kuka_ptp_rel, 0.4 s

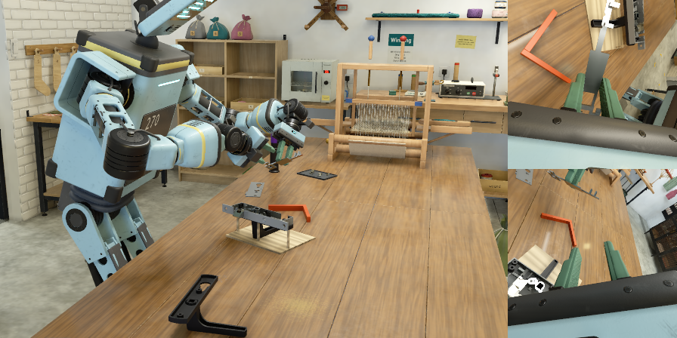R joints 80 54 -75 122 -104 24 -60, 462 -57 262, 35 85 -39, 65 8 76, 35. L joints 50 45 -24 98 -85 91 -15, 456 241 180, -8 -69 -72, -69 -49 54, 23. Torso joints 468. Base. Camera 823 -1683 637, -23 94 -24, 97 24 1

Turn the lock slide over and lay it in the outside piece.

R: PTP_REL {A1 -1.16, A2 -1.15, A3 0.05, A4 -0.41, A5 -1.91, A6 -2.30, A7 -0.90}
L: PTP_REL {A1 -2.37, A2 -6.35, A3 0.88, A4 0.94, A5 7.51, A6 -7.05, A7 23.81}
L: GRIP(0.4)
